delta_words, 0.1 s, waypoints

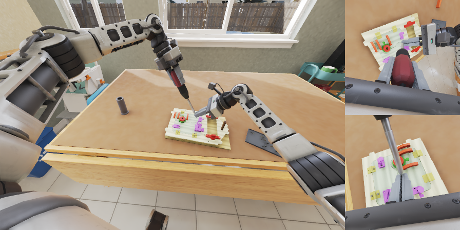R 123 379 426, -66 71 24, 34 0 94, 2. L 27 223 461, 47 87 -17, 60 -45 -66, 34. Base. Head 20 42. Camera 457, 0 67 74, 100 0 0

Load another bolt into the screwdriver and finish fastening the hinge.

R left 1 up 1 away 1 tipaway 0 close 2 L left 1 down 2 tipaway 0 close 34 B500500500 E499500
